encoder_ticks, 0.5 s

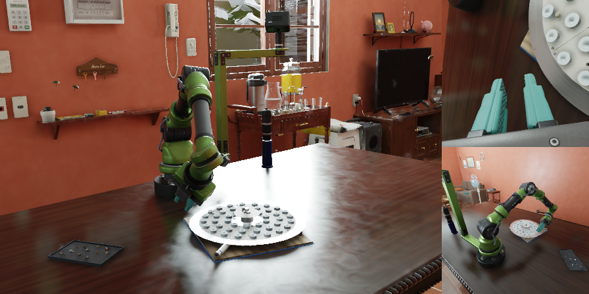R joints 18 51 -12 74 -48 127 -4, 320 -187 849, -72 17 -67, 68 41 -61, 24. Camera 1256 -786 1228, -77 60 -21, 62 79 -3
2256,2631,1917,2893,1505,3494,2005,24

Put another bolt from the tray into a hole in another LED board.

2262,2618,1849,2897,1590,3391,2238,24
